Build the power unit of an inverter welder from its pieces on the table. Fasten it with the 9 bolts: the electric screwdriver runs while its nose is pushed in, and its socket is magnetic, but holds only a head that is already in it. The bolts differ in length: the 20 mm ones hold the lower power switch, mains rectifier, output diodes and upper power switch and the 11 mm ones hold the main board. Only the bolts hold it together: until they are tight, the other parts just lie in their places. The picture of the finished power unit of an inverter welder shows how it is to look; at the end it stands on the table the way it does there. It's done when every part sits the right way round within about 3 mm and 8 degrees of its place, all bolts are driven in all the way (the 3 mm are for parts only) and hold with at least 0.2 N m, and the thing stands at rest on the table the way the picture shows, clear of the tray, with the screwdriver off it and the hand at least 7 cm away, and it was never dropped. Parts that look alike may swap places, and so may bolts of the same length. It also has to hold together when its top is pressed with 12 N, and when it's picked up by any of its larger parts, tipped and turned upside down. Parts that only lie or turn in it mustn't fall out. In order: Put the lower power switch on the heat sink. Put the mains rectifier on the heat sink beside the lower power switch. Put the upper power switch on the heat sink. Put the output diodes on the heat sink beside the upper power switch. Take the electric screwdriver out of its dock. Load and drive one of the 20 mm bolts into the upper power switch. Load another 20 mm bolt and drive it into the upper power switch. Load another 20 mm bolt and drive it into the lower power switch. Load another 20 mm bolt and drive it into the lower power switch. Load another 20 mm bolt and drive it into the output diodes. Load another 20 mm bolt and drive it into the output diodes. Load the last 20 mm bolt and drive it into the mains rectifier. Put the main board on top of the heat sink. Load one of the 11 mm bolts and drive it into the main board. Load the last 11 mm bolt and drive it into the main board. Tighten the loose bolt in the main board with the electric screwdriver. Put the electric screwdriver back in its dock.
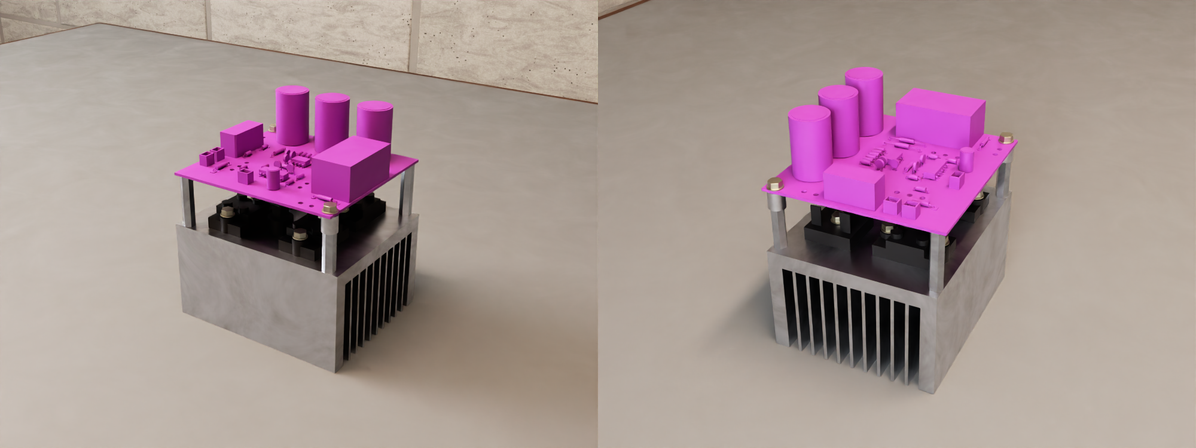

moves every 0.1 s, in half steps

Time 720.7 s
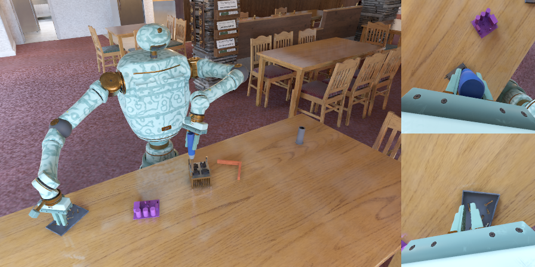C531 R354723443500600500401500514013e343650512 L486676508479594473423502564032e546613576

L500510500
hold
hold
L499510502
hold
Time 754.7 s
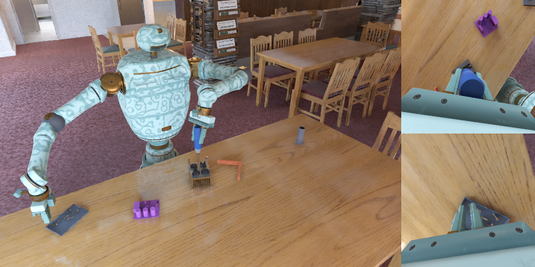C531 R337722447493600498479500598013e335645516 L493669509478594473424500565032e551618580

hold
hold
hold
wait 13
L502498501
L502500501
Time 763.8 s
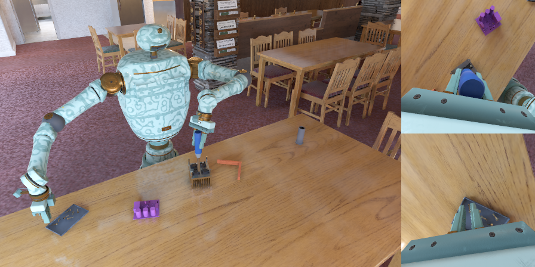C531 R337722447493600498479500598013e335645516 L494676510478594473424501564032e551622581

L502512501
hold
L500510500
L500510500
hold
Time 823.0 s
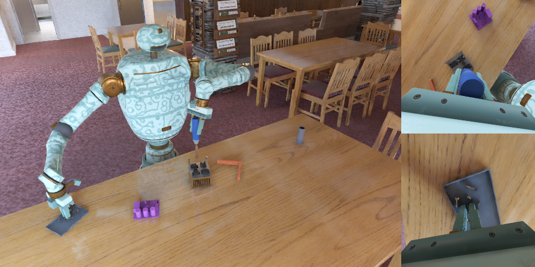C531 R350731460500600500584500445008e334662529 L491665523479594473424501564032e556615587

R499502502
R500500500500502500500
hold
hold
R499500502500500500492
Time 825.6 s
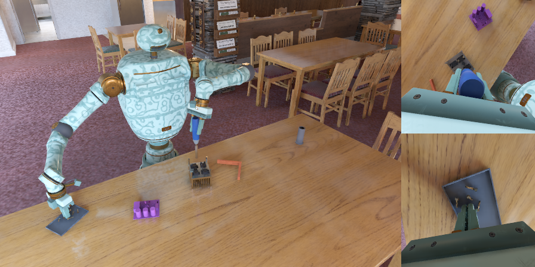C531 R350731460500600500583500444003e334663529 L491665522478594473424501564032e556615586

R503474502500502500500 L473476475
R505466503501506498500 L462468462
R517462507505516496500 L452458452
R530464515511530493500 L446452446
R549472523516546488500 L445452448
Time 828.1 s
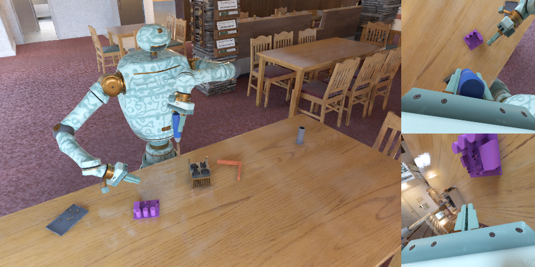C531 R429706489579556525439578514003e336664528 L472649503478594473424500564032e535605568

R571480529563530495500
R570480531567526495500
R568482530567526495500
R566482529567526495500
R569480528569524496500
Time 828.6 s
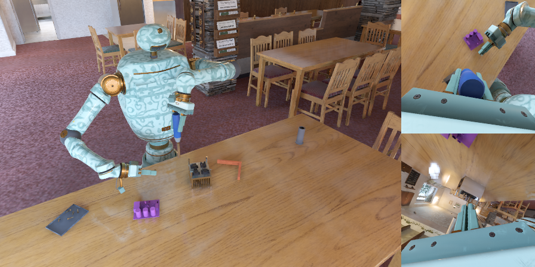C531 R447702497588535532453554570003e344670526 L472649503478594473424500564032e535605568

R570480526569524496500
R569480524566524497500
R565482523558522496500
R563484522549518496500
R558488519533514496500
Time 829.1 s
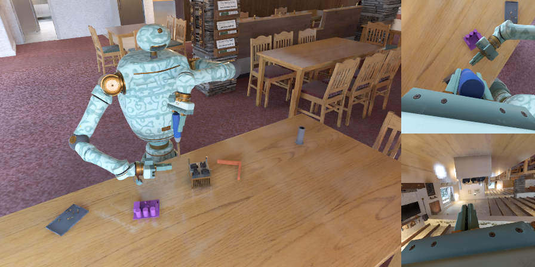C531 R465697503595515528471507595003e353677527 L472649503478594473424500564032e535605568

R551492515517508498500
R538494510507504500500
R526498508 L499496502
R513498505
hold
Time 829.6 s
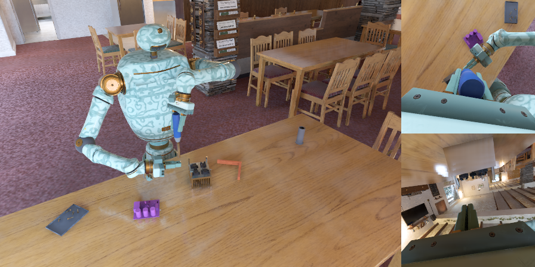C531 R474696505596511526474499597003e358680526 L472649503478594473424500564032e535605568

hold
hold
hold
R500500500
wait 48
L501500503
L502504504
L502510504
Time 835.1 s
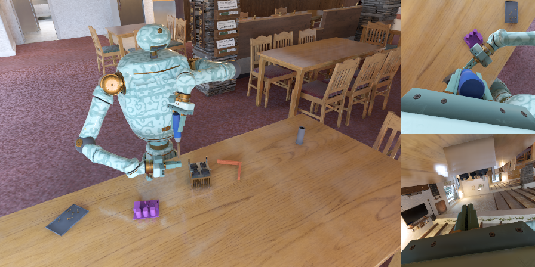C531 R474696505596511526474500597003e358680526 L472649503478594473424500564032e535605568

L502516504
L502520504
L502518504
R499498502 L502516504
L501512503
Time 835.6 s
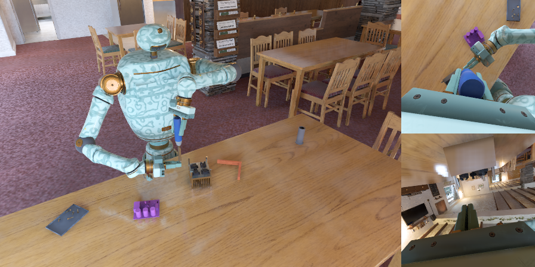C531 R474696505596511526474500597003e358680526 L473655504478594473424500564032e537608568

L501508503
L501510503
L501510503
L500508500
L500508500
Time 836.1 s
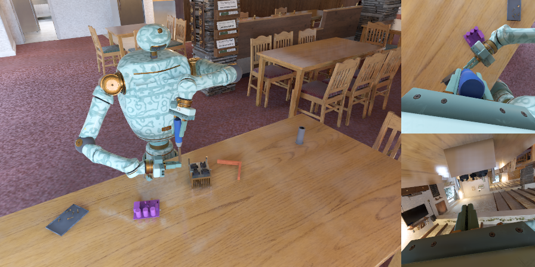C531 R474697505596512525474499597003e358680526 L473656504478594473424500564032e537609568

hold
hold
hold
L499502502
L499498502
L499494502
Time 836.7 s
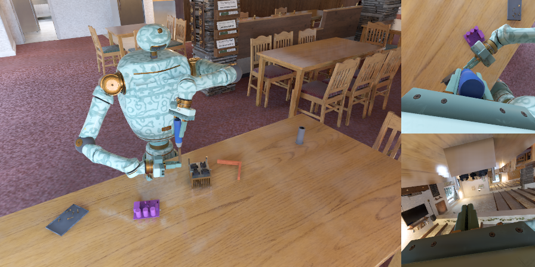C531 R474696505596512526474500597003e358680526 L473656504478594473424500564032e537609568

hold
hold
hold
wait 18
R499498502500500500514
R499498502500500500510
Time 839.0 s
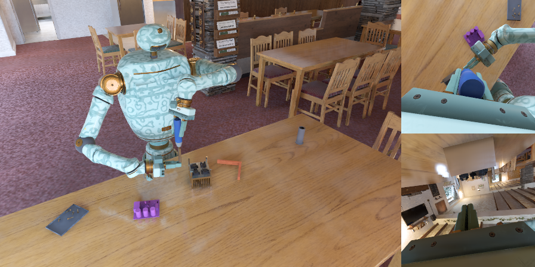C531 R474696506596512526474499597011e358680526 L472656504478594473424500564032e537609568

hold
hold
hold
R496498500 L501494503
R488498497 L502492504
R473496494 L507494511
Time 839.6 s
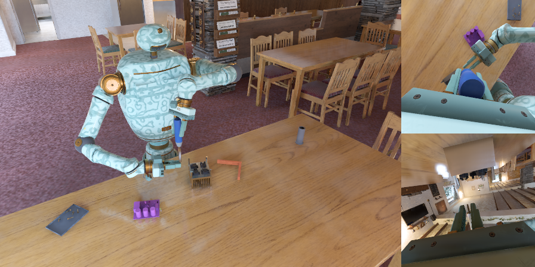C531 R473696505596512526474499597013e357680526 L473656504478594473424500564032e537609569

R462494490497498501500 L513496521
R451496485490496501500 L521500533
R442502485478492501500 L525504540
R435508481461486503500 L528508544
R432514477448482507500 L527508545
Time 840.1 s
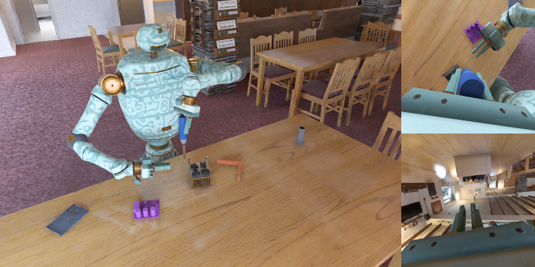C531 R459696501594518528469514594013e349675527 L478657512478594473424501564032e544609575

R432518475438478508500 L526510543
R430520474432474507500 L524512542
R428522473429474508500 L520516534
R427524470428474509500 L514520524
R428522468430474510500 L506524513
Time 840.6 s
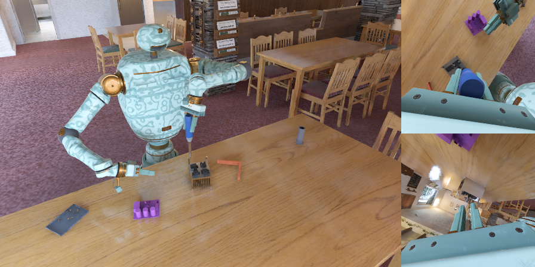C531 R441702494586543529449560562013e341667526 L484661521478594473424500564032e552612582

R427522467432472510500 L503526506
R426520469435466509500 L501528503
R426520469439460509500 L498526503
R427520470443454511500e492488498 L497518501
R425522471446448513500 L500510500
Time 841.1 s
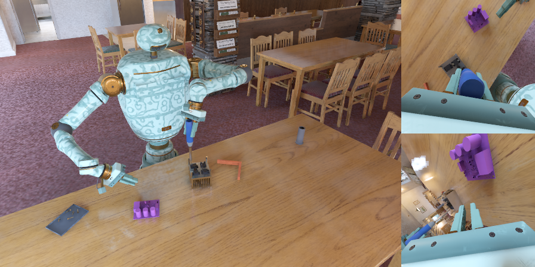C531 R422707485573564524433575501013e335661526 L484668522478594473424500564032e552616582

R425522471446446513500 L500504500
R425520471446446513500
R425520471448448514500
R423520470450448515500
R424518468453444514500
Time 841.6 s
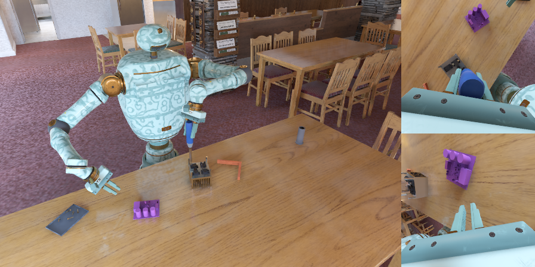C531 R402713477553583519441552438013e332657526 L484669522478594473424500565032e552617582

R424518468456442516500
R426518472462438518500
R426518472468434519500
R425516471475432520500
R425518471476432521500
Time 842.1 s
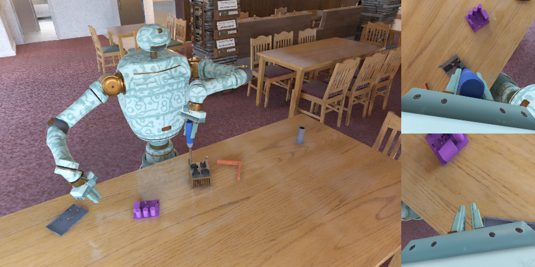C531 R382717469530594514483520404013e332656525 L484669522478594473424500564032e552617582

R425516471475432523500e508508498
R426516469475432523500
R428516468476436521500
R436514470480440519500
R448510477485454514500
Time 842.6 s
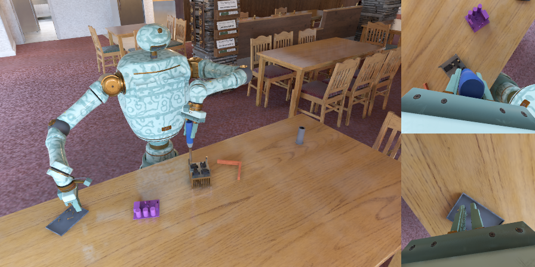C531 R363722461505600505539503408013e333657525 L484669522478594473424500564032e552617582

R465506485488468509500
R482504492492484507500
hold
hold
R502500501500500500500
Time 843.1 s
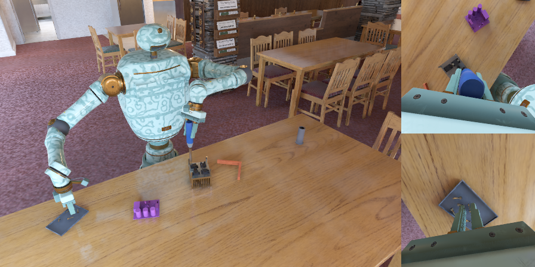C531 R359723459500600500552500415013e332657526 L484669522478594473424500564032e552617582

hold
hold
R499498502
hold
hold
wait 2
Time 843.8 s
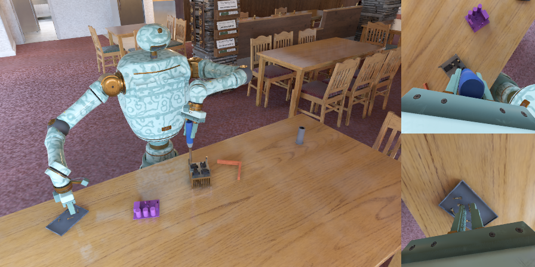C531 R359723459500600500552500415013e332657526 L484669522478594473424500564032e552617582

hold
hold
hold
hold
hold
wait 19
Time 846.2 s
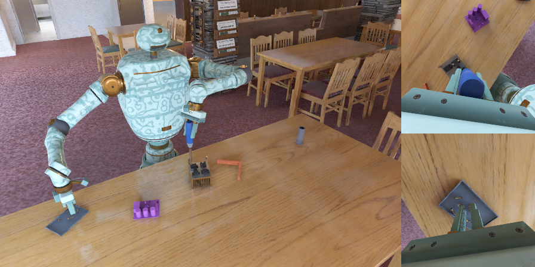C531 R359723459500600500552500415013e332657526 L484669522478594473424500564032e552617582

hold
hold
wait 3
L501500503
hold
L501504503
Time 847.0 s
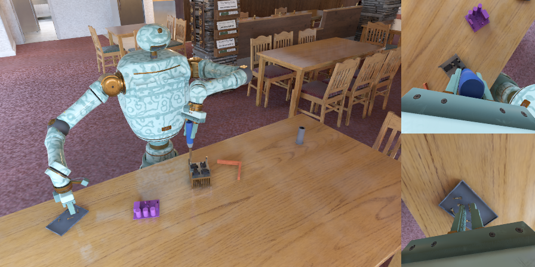C531 R359723459500600500552500415013e332657526 L484669522478594473424500564032e552617582

L502506501
L500508500
L500508500
L499508502
L501508503
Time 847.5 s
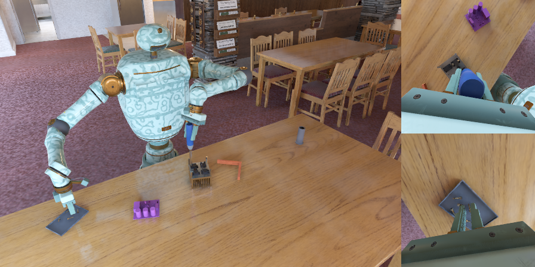C531 R359723459500600500552500415013e332657526 L484672522478594473424500564032e552619582

L501508503
L501508503
L499508502
L499506502
L499496502
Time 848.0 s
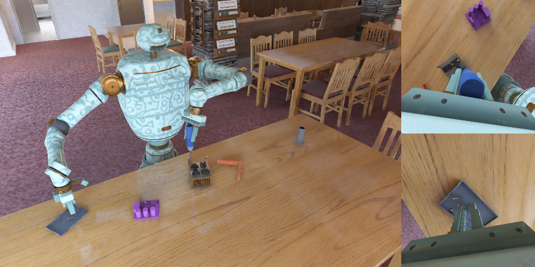C531 R359723459500600500552500415013e332657526 L484674522478594473424501564032e552620582

hold
hold
hold
hold
hold
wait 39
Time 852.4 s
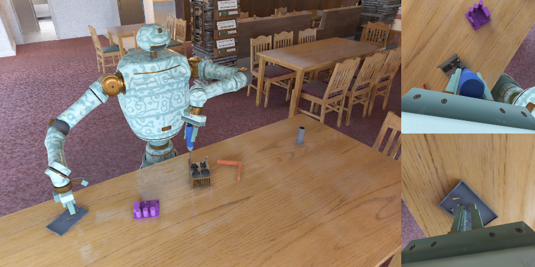C531 R359723459500600500552500415013e332657526 L484674522478594473424500564032e552620582

L501500503
L501506503
L501512503
L500514500
L500508500
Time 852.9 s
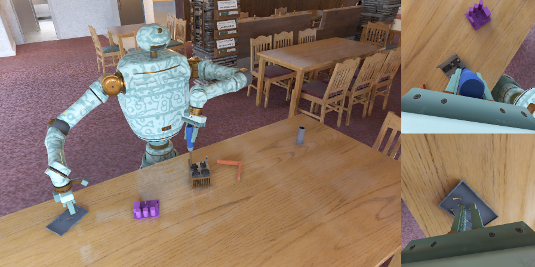C531 R359723459500600500552500415013e332657526 L484675522478594473424501564032e552621582

L500508500
hold
hold
L499508502
L499510502
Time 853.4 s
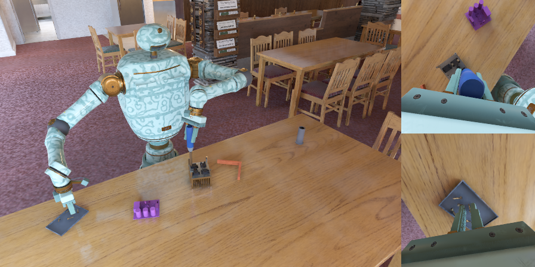C531 R359723459500600500552500415013e332657526 L484675522478594473424501564032e552621582

hold
hold
hold
hold
L502510501
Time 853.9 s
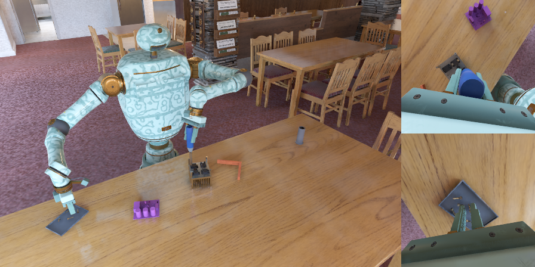C531 R359723459500600500552500415013e332657526 L484675522478594473424501564032e552621582

hold
hold
hold
hold
L499510502
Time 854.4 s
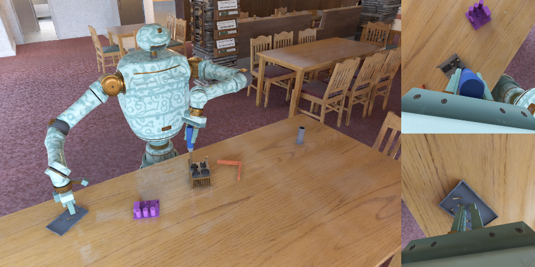C531 R358723459500600500552500415013e332657526 L484676522478594473424500564032e553621582

hold
hold
L500510500
hold
hold
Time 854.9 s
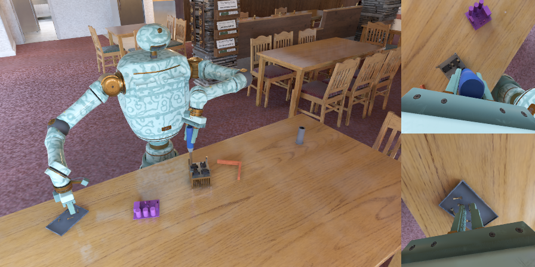C531 R358723459500600500552500415013e332657526 L484676522478594473424500564032e552621582

hold
hold
L499510502
hold
hold
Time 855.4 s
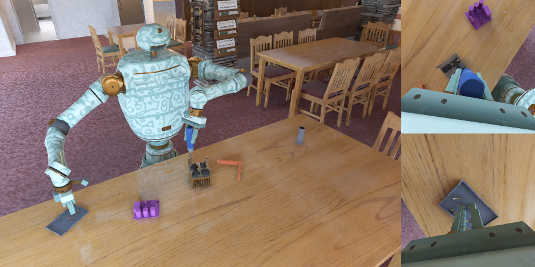C531 R358723459500600500552500415013e332657526 L484676522478594473424501564032e552622582

L500510500
hold
hold
hold
L502510501
